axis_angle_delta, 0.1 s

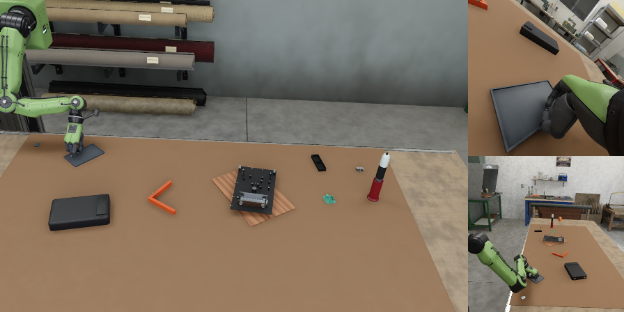R 348 -466 762, -1 -3 -100, -11 -99 3, 3, tips 18 33 106, 18 60 108, 6 43 74, -10 40 66. Base. Camera 979 -2028 1953, 3 80 -60, 100 -1 4

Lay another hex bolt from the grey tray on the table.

position: 0.0 0.0 -0.2; rotation: 0.01 0.00 1.00 1.0; thumb: 0.0 0.0 0.0; index: -0.1 0.0 0.0; middle: 0.0 0.0 0.0; ring: 0.0 0.0 0.0
base: 0.0 0.0 0.0
